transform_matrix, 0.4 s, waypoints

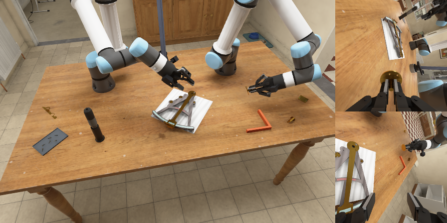R 464 31 1010, 17 70 -69, 45 57 68, 65. L 429 418 888, -34 -80 -49, -49 -30 82, 9. Camera 1204 -166 1625, -69 10 -72, 17 98 -3
right matrix: -0.875 0.454 0.165 0.464 0.428 0.571 0.700 0.031 0.223 0.684 -0.694 1.010; gripper: 0.065
left matrix: 0.801 -0.492 -0.343 0.429 -0.524 -0.295 -0.799 0.418 0.292 0.819 -0.494 0.888; gripper: 0.009

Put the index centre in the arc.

right matrix: -0.817 0.575 0.045 0.438 0.299 0.356 0.885 0.118 0.493 0.737 -0.463 0.984; gripper: 0.062
left matrix: 0.850 -0.485 -0.204 0.416 -0.217 0.030 -0.976 0.341 0.480 0.874 -0.080 0.918; gripper: 0.000
